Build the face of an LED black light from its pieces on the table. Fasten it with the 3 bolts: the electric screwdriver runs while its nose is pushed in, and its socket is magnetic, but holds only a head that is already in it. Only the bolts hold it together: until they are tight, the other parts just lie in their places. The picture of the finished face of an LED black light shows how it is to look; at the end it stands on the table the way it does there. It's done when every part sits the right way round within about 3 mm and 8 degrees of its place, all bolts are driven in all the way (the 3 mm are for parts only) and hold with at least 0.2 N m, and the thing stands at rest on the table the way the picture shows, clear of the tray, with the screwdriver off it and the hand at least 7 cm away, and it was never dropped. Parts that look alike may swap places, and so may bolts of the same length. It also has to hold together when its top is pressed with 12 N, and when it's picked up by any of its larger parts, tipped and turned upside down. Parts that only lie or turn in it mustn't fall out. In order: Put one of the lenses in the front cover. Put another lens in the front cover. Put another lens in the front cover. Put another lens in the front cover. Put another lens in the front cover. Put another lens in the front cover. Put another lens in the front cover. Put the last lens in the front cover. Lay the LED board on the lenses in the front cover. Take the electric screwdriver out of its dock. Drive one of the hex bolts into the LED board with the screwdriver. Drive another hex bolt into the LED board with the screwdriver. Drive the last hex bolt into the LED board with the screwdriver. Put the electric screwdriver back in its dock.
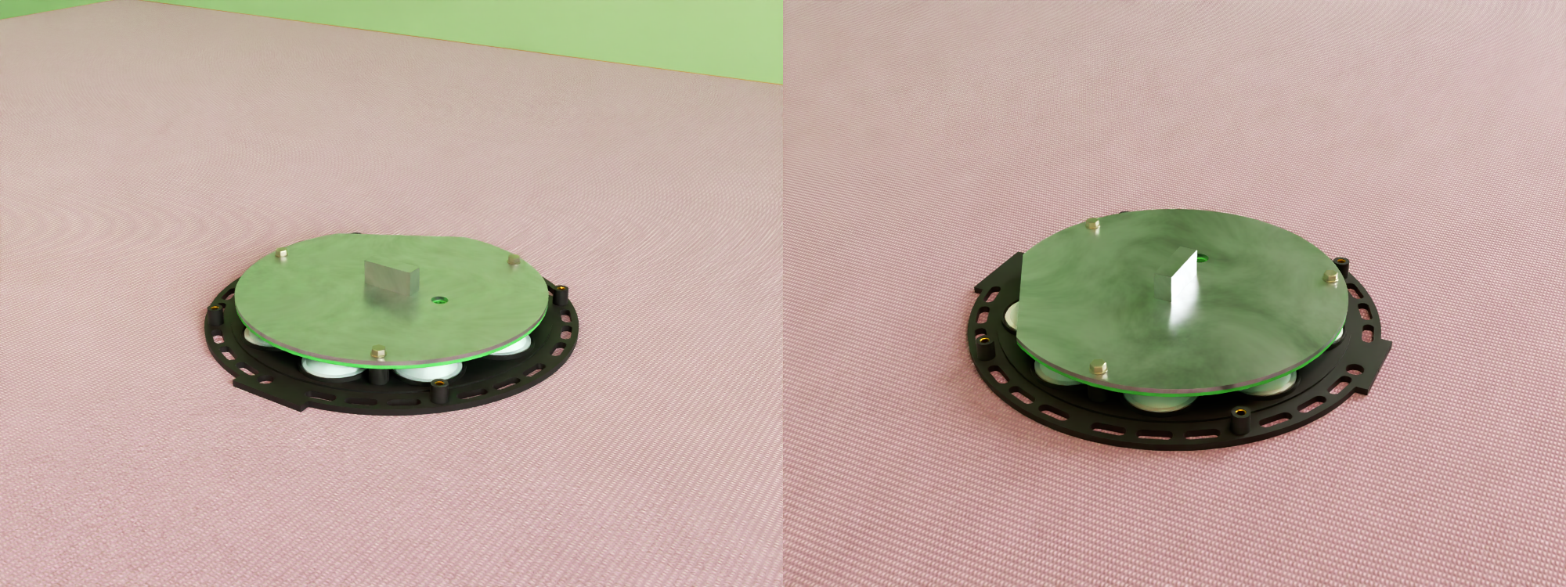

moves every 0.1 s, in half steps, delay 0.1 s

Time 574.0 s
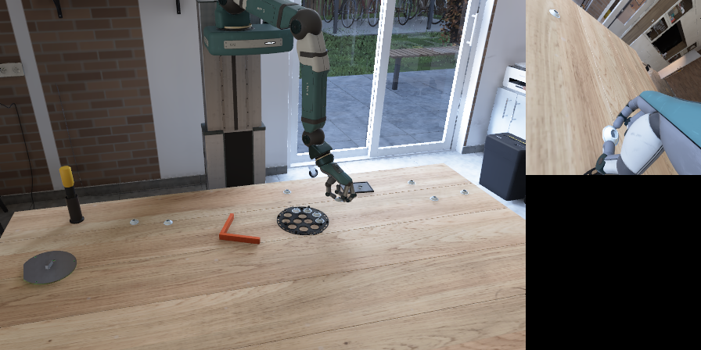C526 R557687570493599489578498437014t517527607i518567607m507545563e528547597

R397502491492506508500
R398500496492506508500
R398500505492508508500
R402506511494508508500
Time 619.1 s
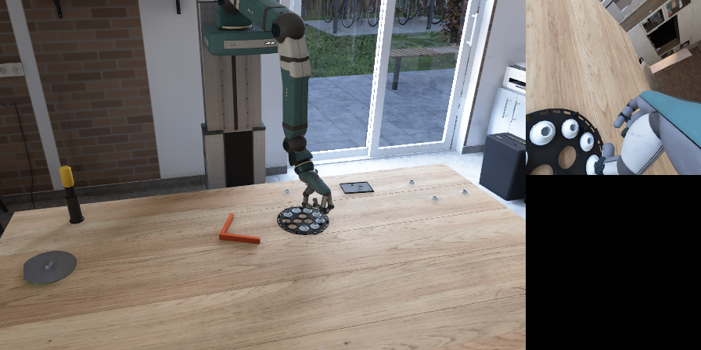C526 R541683554486597482575498433017t517524606i517569607m507543574e518541588

R499408497507512494500
R497406497507512494500
R497404497507512494500
R497406497507512494500
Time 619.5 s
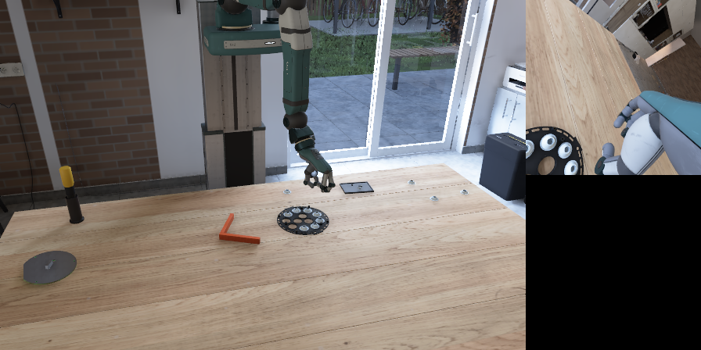C526 R540662554490599488568498427017t517524606i517570607m507543574e518520588

R497408497507512494500
R497408497507514494500
R497410497507514494500
R499408497507512494500
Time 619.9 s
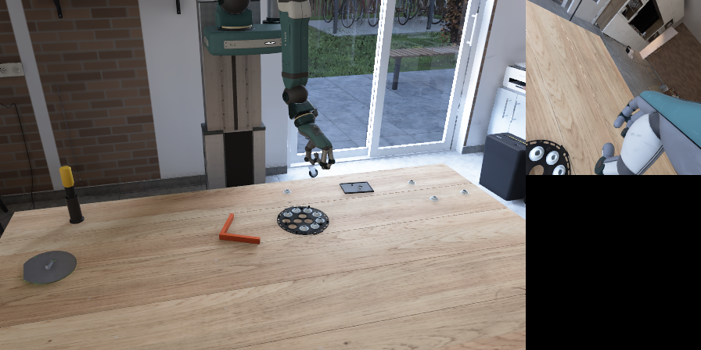C526 R540642554494600493561498421017t517524606i517570607m507543574e514501592

R498408499507512494500
R498414499507512494500
R498422499504510495500
R498438499504508495500
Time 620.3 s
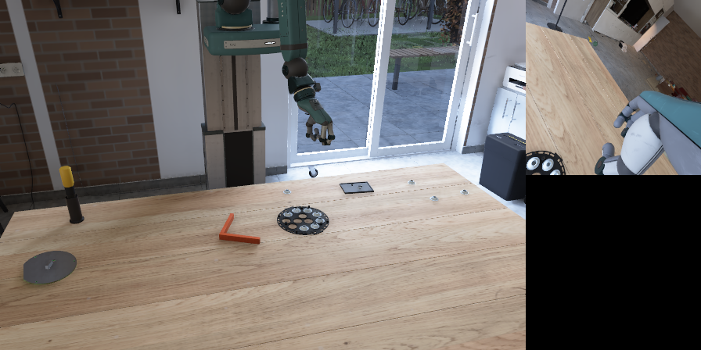C526 R540622554498600498553499415017t517524606i517570607m507543574e509484599

R498458499503506497500
R501478498
hold
R500500500
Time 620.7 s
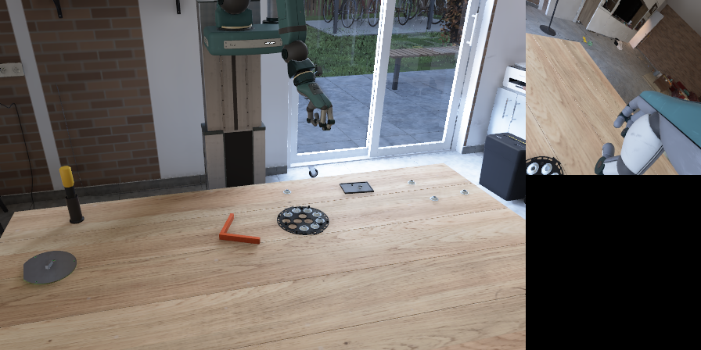C526 R540615554500600499550499414017t517524606i517570607m507543574e507479602

hold
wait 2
R496500498 B500500496
R490500494500502500500 B500500488
R479500487500506500500 B500500478
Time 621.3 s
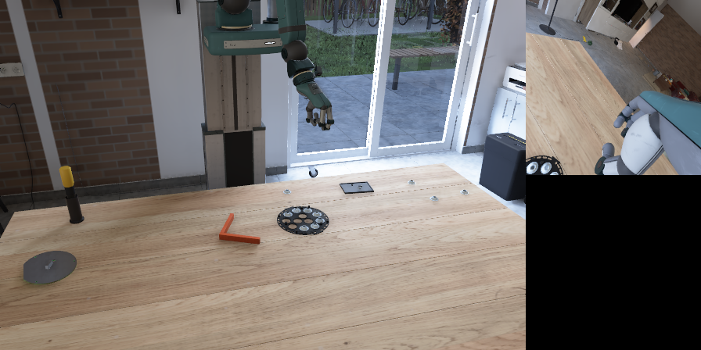C526 R537615552500600499549499413017t517524606i517570607m507543574e506479601

R470500483500508500500 B500500470
R468500484500508500500 B500500462
R467500486500508500500 B500500454
R466500488500508500500 B499500446
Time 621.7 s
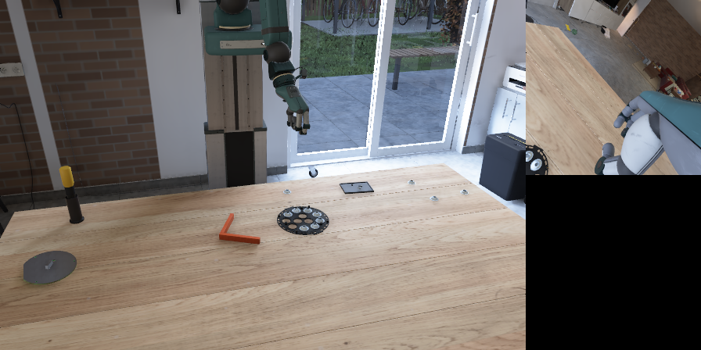C526 R517615543500600500533500406017t517524606i517570607m507543574e494479596

R465500490500508500500 B499500440
R469498491500506500500 B500500435
R472498495500504500500 B500500430
R474500495500504500500 B499500425
